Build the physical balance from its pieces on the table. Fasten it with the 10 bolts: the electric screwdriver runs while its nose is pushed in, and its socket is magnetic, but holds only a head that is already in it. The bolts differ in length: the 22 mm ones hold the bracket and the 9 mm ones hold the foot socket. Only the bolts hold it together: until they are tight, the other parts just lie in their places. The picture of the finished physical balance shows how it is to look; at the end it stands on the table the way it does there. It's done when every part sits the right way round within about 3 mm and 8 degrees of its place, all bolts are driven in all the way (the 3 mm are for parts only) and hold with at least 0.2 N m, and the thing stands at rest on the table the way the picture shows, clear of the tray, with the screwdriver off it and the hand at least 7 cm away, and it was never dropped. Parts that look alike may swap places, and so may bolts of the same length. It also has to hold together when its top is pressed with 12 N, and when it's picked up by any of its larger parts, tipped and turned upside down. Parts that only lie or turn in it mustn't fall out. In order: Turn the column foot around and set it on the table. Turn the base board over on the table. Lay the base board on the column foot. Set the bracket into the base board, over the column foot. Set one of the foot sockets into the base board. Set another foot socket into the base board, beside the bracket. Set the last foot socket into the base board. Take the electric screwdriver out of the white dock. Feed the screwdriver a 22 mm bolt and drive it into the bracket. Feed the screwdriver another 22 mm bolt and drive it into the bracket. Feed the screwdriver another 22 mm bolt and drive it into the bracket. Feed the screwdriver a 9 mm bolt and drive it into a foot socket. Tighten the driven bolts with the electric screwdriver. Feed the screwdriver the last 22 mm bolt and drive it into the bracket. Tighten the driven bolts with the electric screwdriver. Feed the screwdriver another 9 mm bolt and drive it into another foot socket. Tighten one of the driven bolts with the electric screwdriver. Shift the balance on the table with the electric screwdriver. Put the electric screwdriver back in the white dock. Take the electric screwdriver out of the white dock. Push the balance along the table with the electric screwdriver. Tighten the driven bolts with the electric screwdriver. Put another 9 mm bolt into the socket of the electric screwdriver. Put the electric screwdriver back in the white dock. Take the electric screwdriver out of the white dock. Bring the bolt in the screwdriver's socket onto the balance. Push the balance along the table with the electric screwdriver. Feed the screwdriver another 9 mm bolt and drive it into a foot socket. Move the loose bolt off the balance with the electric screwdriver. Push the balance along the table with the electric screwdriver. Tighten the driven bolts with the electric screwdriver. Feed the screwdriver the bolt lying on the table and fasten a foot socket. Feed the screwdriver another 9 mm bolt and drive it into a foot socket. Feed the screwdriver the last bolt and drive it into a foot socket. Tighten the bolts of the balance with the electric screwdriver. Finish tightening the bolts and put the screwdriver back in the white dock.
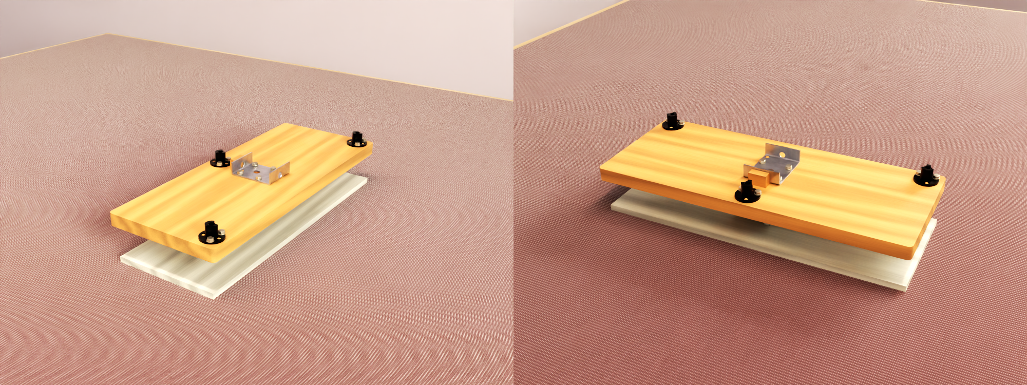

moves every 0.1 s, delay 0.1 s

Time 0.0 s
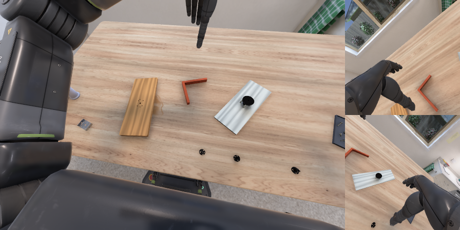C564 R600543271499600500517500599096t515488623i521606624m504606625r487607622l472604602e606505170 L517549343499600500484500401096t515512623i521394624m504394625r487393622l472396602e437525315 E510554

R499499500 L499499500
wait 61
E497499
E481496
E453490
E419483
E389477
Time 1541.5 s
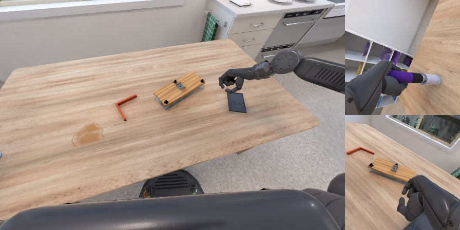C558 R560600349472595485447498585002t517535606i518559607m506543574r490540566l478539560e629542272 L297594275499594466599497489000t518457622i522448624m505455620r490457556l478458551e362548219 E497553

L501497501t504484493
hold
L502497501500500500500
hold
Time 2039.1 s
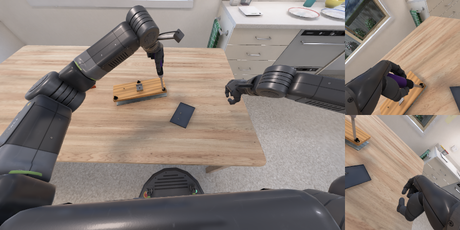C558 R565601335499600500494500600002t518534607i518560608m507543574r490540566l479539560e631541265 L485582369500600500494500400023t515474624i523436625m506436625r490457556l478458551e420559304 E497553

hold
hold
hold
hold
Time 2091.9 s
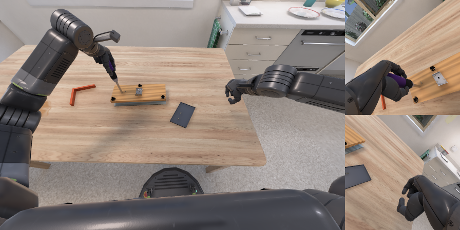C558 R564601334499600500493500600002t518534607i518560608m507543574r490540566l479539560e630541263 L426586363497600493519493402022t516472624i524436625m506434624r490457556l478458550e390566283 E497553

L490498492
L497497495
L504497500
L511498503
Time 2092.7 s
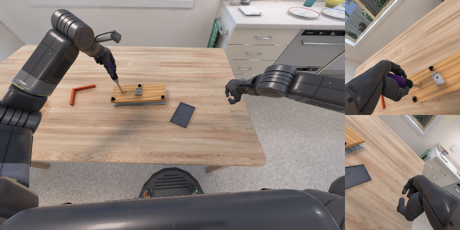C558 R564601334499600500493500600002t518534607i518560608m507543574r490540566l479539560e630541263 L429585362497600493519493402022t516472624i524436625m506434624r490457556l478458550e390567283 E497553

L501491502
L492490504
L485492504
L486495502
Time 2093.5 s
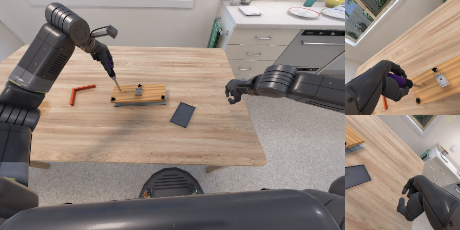C558 R564601334499600500493500600002t518534607i518560608m507543574r490540566l479539560e630541264 L426583364497600493519493402022t516472624i524436625m506434624r490457556l478458550e390565284 E497553

hold
hold
hold
hold
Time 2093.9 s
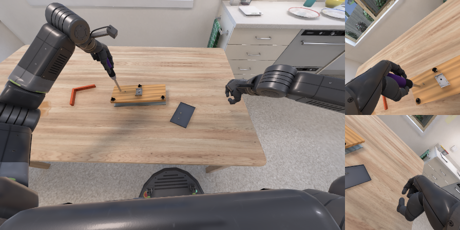C558 R564601334499600500493500600002t518534607i518560608m507543574r490540566l479539560e630541264 L426583364497600493519493402022t516472624i524436625m506434624r490457556l478458550e390565284 E497553

hold
hold
hold
hold
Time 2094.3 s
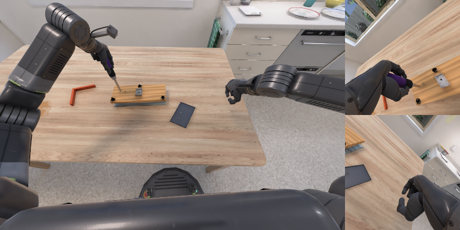C558 R564601334499600500493500600002t518534607i518560608m507543574r490540566l479539560e630541264 L426583364497600493519493402022t516472624i524436625m506434624r490457556l478458550e390565284 E497553

hold
hold
Lt502479493
hold
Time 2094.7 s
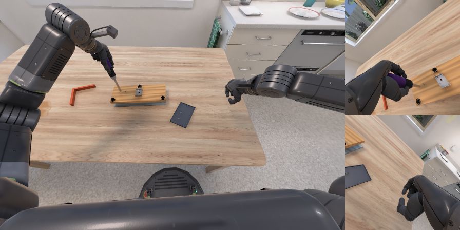C558 R564601334499600500493500600002t518534607i518560608m507543574r490540566l479539560e630541264 L426583364497600493519493402022t516472624i524436625m506434624r490457556l478458550e390565284 E497553

hold
hold
Lt501479493
hold
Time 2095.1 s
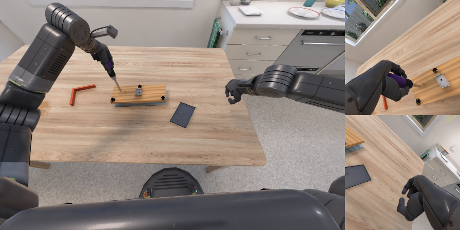C558 R564601334499600500493500600002t518534607i518560608m507543574r490540566l479539560e630541264 L426583364497600493519493402022t516473624i524436625m506434624r490457556l478458550e390565284 E497553

hold
hold
hold
hold
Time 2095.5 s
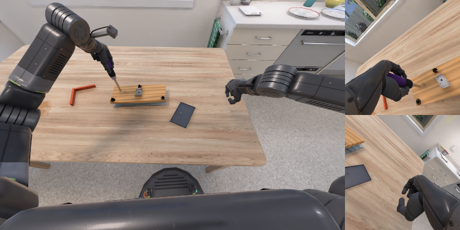C558 R564601334499600500493500600002t518534607i518560608m507543574r490540566l479539560e630541264 L426583364497600493519493402022t516473624i524436625m506434624r490457556l478458550e390565284 E497553

hold
hold
hold
hold
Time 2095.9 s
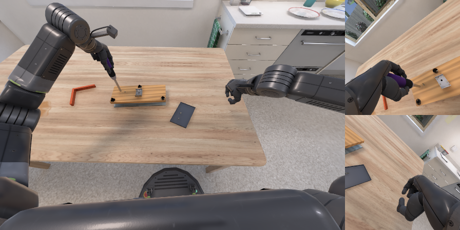C558 R564601334499600500493500600002t518534607i518560608m507543574r490540566l479539560e630541264 L426583364497600493519493402022t516473624i524436625m506434624r490457556l478458550e390565284 E497553

hold
Lm499511495
hold
hold
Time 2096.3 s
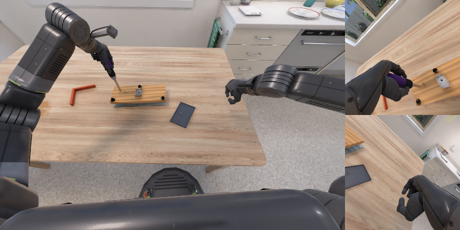C558 R564601334499600500493500600002t518534607i518560608m507543574r490540566l479539560e630541264 L426583364497600493519493402022t516472624i524436625m505434624r490457556l478458550e390565284 E497553

hold
hold
hold
hold
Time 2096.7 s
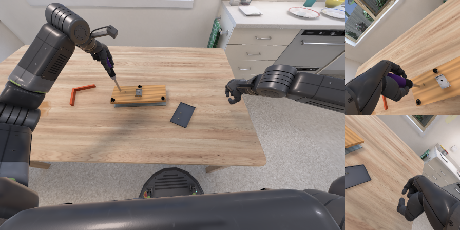C558 R564601334499600500493500600002t518534607i518560608m507543574r490540566l479539560e630541264 L426583364497600493519493402022t516472624i524436625m505434624r490457556l478458550e390565284 E497553

hold
hold
hold
hold
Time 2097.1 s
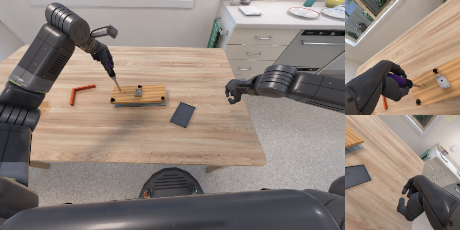C558 R564601334499600500493500600002t518534607i518560608m507543574r490540566l479539560e630541264 L426583364497600493519493402022t516472624i524436625m505434624r490457556l478458550e390565284 E497553

L503498500t500479493
L507498501
L513498502
L516498503
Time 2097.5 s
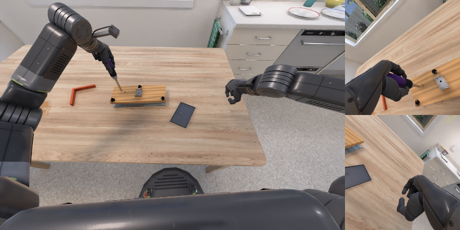C558 R564601334499600500493500600002t518534607i518560608m507543574r490540566l479539560e630541264 L428583364498600493519493402022t516472624i524436625m505434624r490457556l478458550e391565284 E497553

L516499503
L513500502
L506503500
L501505499
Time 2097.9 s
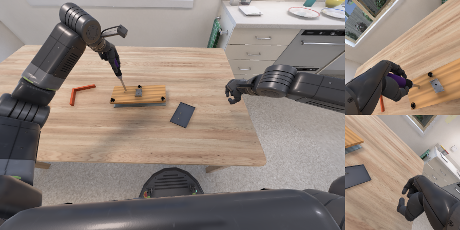C558 R564601334499600500493500600002t518534607i518560608m507543574r490540566l479539560e630541263 L433583366497600493519493402022t516472624i524436625m505434624r490457556l478458550e395566287 E497553

L496505498
L493502496
L491499496
L489498496
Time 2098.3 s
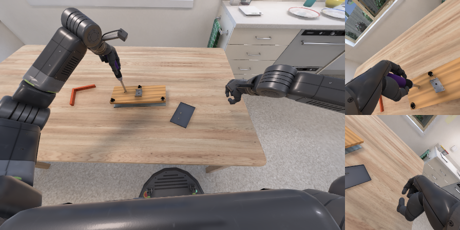C558 R564601334499600500493500600002t518534607i518560608m507543574r490540566l479539560e630541263 L432586365497600493519493402022t515472624i524436625m505434624r490457556l478458550e394567286 E497553

L489498496
L489498496
L490498496e493496494
L489498496
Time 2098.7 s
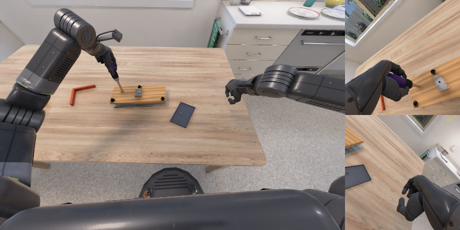C558 R564601334499600500493500600002t518534607i518560608m507543574r490540566l479539560e630541263 L427586364497600493519493402022t515472624i524436625m505434624r490457556l478458550e391567284 E497553

L489497496
L489499496
L489498496
L490498496
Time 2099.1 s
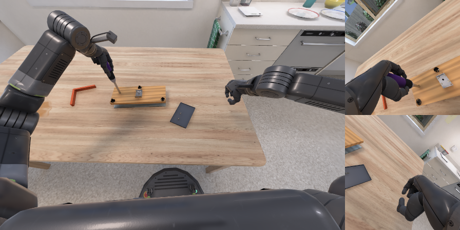C558 R564602334499600500493500600002t518534607i518560608m507543574r490540566l479539560e630542264 L423586363497600493519493402022t515472624i524436625m505434624r490457556l478458550e389567282 E497553

L490497496
L489497496
L489498495
L489498495i498510497
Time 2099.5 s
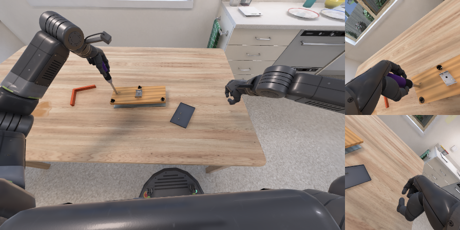C558 R564602334499600500493500600002t518534607i518560608m507543574r490540566l479539560e630542264 L419586362497600493519493402022t515472624i524436625m505434624r490457556l478458550e386567280 E497553

L488499495
L488498495
L488498495
L486495495
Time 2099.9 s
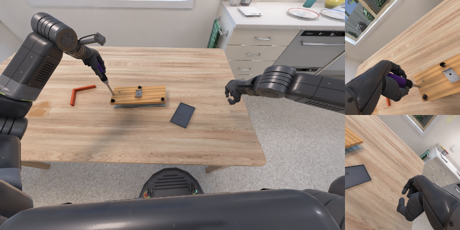C558 R564602334499600500493500600002t518534607i518560608m507543574r490540566l479539560e630542264 L415586360497600493519493402022t515472624i524436625m505434624r490457556l478458550e384567277 E497553

L488491495
L492485497
L499484503
L505487509
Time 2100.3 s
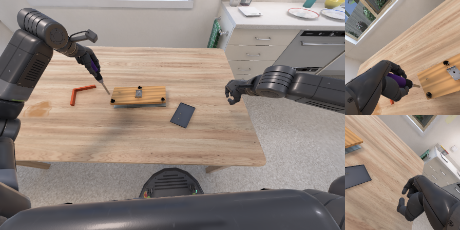C558 R564602334499600500493500600002t518534607i518560608m507543574r490540566l479539560e630542264 L411583359498600493519493402022t515472624i524436625m505434624r490457556l478458550e382565275 E497553

L511492516
L514495520
L514496520
L511497516
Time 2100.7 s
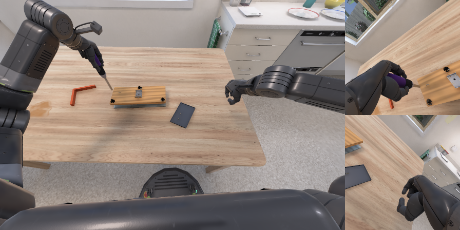C558 R564602334499600500493500600002t518534607i518560608m507543574r490540566l479539560e630542264 L415581366498600492519493402022t515472624i524436625m505434624r490457556l478458550e387564281 E497553

L507497509
hold
hold
L499498499
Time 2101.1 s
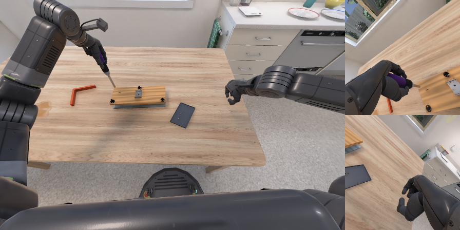C558 R564602334499600500493500600002t518534607i518560608m507543574r490540566l479539560e630542264 L417580369497600493519493402022t515472624i524436625m505434624r490457556l478458550e390563285 E497553

hold
hold
hold
hold
